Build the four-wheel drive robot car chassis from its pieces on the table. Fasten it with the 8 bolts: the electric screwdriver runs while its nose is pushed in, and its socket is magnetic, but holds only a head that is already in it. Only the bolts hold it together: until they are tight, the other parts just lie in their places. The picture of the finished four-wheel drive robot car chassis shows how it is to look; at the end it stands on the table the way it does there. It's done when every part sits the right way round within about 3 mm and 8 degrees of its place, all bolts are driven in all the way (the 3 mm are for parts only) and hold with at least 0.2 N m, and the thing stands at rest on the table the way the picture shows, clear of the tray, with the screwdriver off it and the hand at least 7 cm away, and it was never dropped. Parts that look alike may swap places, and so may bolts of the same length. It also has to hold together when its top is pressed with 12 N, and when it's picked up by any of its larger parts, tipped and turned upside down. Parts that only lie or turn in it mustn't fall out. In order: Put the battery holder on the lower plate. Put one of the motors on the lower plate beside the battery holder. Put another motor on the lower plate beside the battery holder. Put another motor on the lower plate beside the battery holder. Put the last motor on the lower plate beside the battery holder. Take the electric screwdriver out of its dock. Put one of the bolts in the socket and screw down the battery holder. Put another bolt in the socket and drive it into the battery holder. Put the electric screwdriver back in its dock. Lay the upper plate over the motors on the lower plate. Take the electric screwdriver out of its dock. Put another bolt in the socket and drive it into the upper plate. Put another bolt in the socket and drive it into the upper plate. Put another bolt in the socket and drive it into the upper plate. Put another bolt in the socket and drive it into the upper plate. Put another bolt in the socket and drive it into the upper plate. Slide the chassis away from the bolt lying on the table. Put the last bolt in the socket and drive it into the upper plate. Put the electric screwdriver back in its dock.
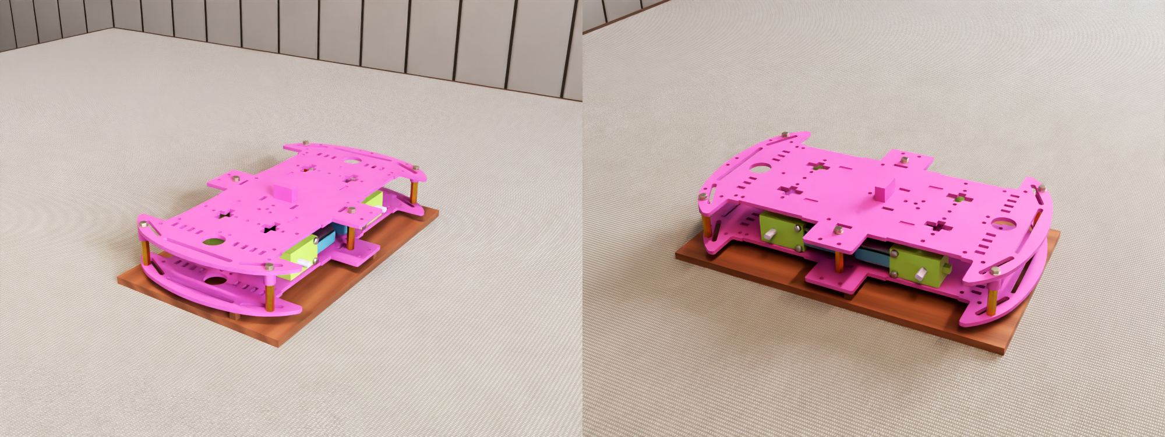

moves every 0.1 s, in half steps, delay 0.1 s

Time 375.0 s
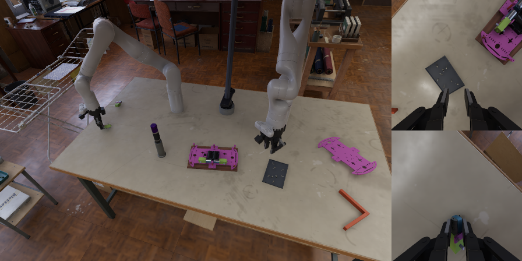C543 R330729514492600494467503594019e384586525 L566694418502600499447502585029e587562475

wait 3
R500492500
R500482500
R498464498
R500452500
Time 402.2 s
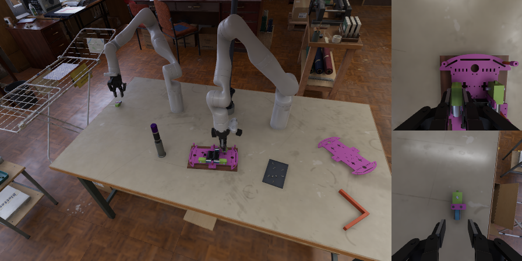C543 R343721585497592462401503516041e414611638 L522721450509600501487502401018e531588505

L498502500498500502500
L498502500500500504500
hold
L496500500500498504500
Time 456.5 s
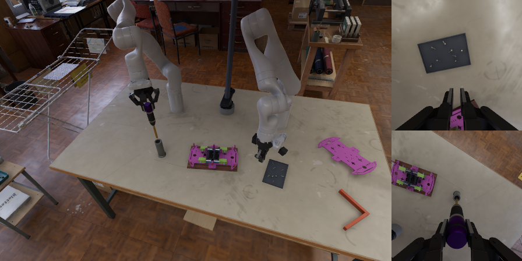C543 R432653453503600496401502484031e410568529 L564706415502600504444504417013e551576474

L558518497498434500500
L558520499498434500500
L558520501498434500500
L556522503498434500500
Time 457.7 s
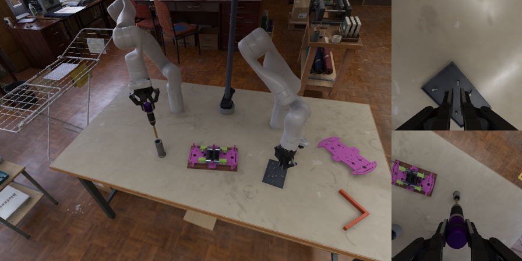C543 R432653453503600496401502484031e410568529 L588723418499600501542502409013e547587455

hold
hold
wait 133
L500502500500500500503
L500506498500500500503
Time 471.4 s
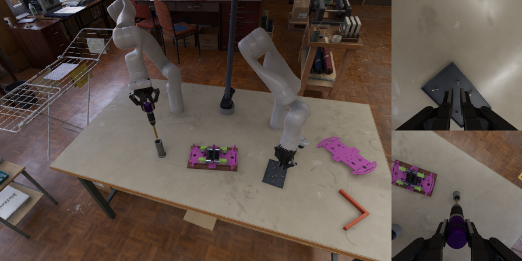C543 R432653453503600496401502484031e410568529 L588723418499600501542501409013e547587455

L500510498500500500503
L500510498500500500496
L500510500500500500495
L500512500
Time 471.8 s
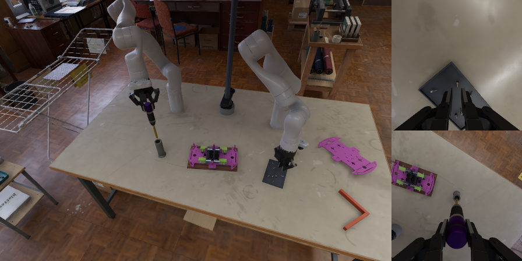C543 R432653453503600496401502484031e410568529 L588725418499600501542502409012e547588453

L500512502
L500512500
L500510498498502500500
L500510498
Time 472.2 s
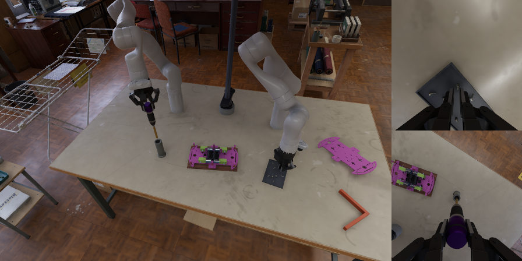C543 R432653453503600496401502484031e410568529 L588727418499600501542501409011e547589451

L500510500500500500503
L500512498500500500503
L500512498500500500503
L500510498500500500496
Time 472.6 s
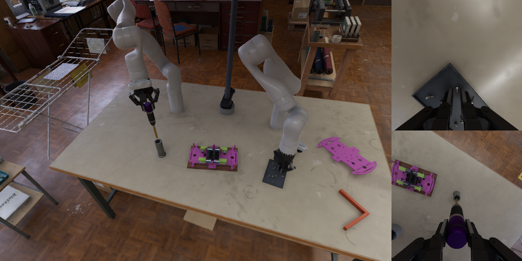C543 R432653453503600496401502484031e410568529 L588730418499600501541501409014e547591450

L500500500500500500494
hold
hold
hold
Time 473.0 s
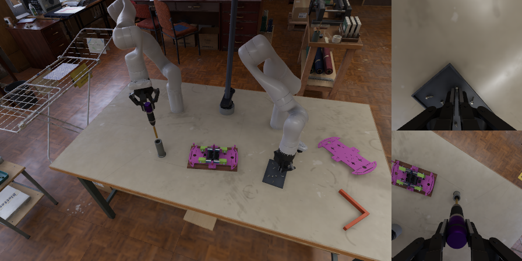C543 R432653453503600496401502484031e410568529 L588730418499600501541501409005e547591449

hold
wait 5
L500500500500500500504
hold
hold
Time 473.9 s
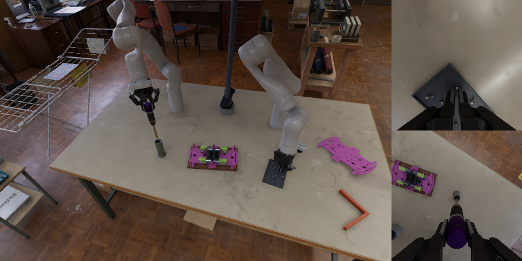C543 R432653453503600496401502484031e410568529 L588729418499600501541501409009e547591449

hold
hold
L500502498
L500502498500500500495
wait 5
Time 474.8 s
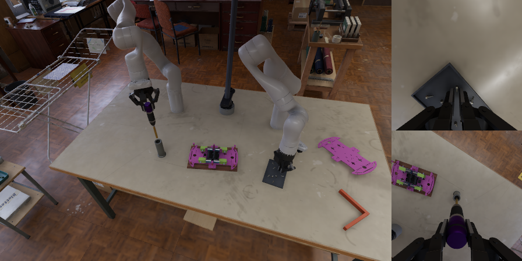C543 R432653453503600496401502484031e410568529 L588729417499600501541501409005e547591449

hold
hold
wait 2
L500496500
L500484500
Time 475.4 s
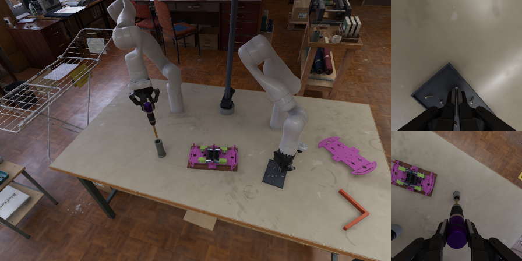C543 R432653453503600496401502484031e410568529 L588730417499600501541501409002e547591449

L500472500
L500468500
L500476502
L502488500
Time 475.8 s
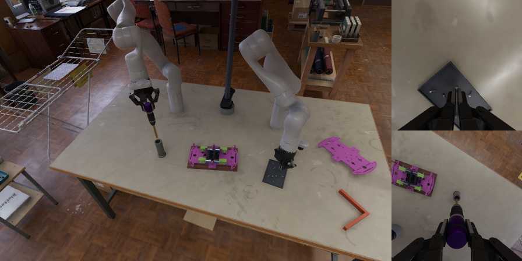C543 R432653453503600496401502484031e410568529 L588724417499600501541501409002e548588453

hold
L500500500
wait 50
L500494500
L500484500500502500500
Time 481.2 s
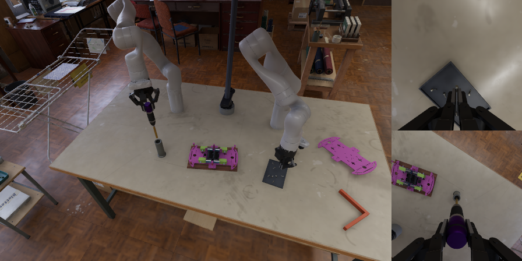C543 R432653453503600496401502484031e410568529 L588723417499600501541501409002e548587454

L504472500500508498500
L518462500501520492500
L530456501503536488500
L542452498503550484500
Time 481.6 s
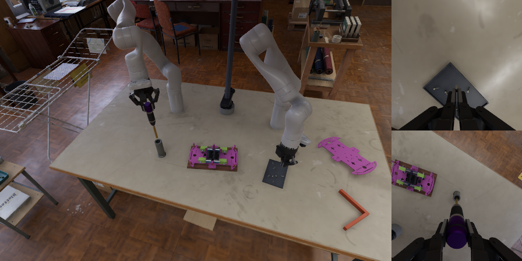C543 R432653453503600496401502484031e410568529 L590718418502600501535500406002e549584458

L548458494502558480500
L551470481502562478500
L549484469500564478500
L543494460496564478500
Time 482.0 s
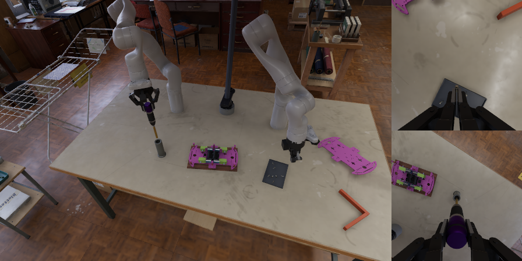C543 R432653453503600496401502484031e410568529 L600709415515599499496500400002e552579464

L534498451492564479500
L523498440490564479500
L512498431488562481500
L497500426486562483500
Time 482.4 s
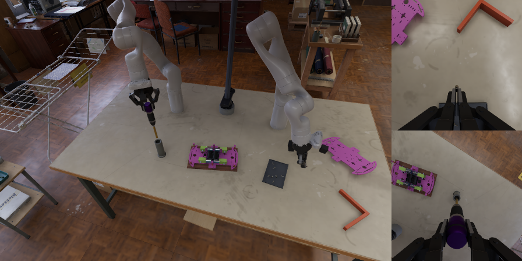C543 R432653453503600496401502484031e410568529 L607708404526596486451500413002e556577464

L487500423485564485500
L471500422481564488500
L459498425481562490500
L445498431481560492500
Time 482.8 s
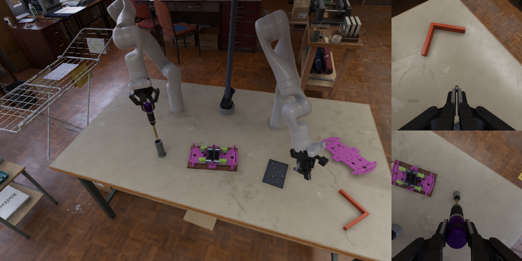C543 R432653453503600496401502484031e410568529 L604708387525590464418500443002e564574460

L438496435479556494500
L429498446480554498500
L420496455480556500500
L410496464482556502500
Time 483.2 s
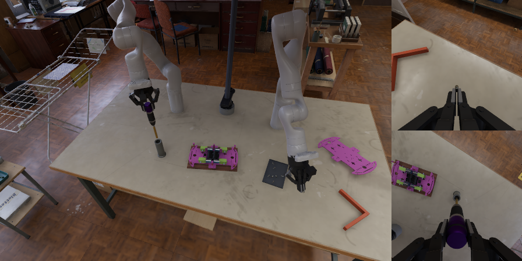C543 R432653453503600496401502484031e410568529 L591707373511583445402501481002e576572454

L401498473482556504500
L398498485482554506500
L397500497483552508500
L398500507483550510500
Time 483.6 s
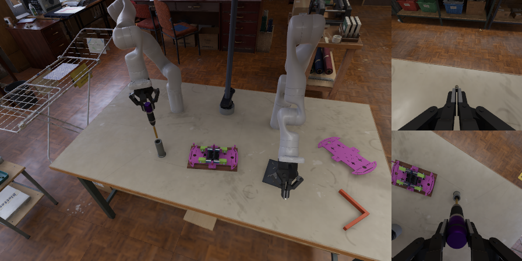C543 R432653453503600496401502484031e410568529 L571706367487576436402500521002e587574446

L397502517485550509500
L400500527487550511500
L403500533489548511500
L407500543489546513500
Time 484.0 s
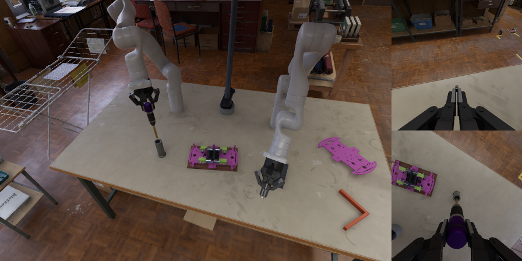C543 R432653453503600496401502484031e410568529 L549706370460567437416500554002e594578437

L408500553489546513500
L419502562491546513500
L424502569493546513500
L433502576493544515500
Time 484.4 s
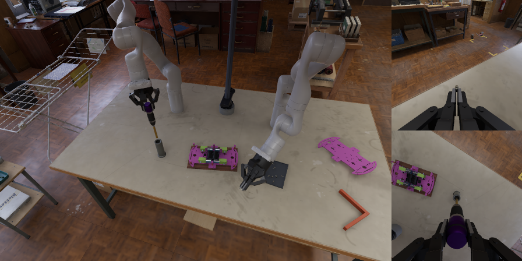C543 R432653453503600496401502484031e410568529 L530705380436559450438499578002e598584429

L437500582493542515500
L446502585495542514500
L448500589497542514500
L458500592499542514500
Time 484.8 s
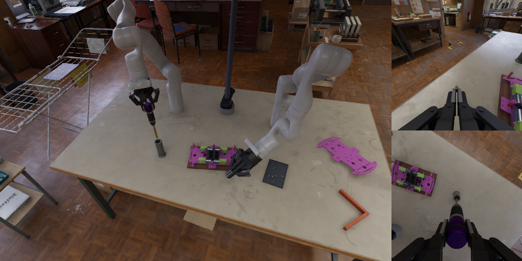C543 R432653453503600496401502484031e410568529 L516705397419550469464499593002e602592422

L465496598499542514500
L475498599499540514500
L481496600501540514500e508536473
L491494601501540514500
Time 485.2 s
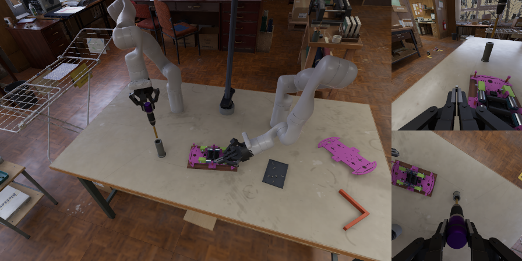C543 R432653453503600496401502484031e410568529 L509704417409541494493499600002e606599415

L497492601503540514500
L507490600503540512500
L513488599505540512500
L519486599505540512500
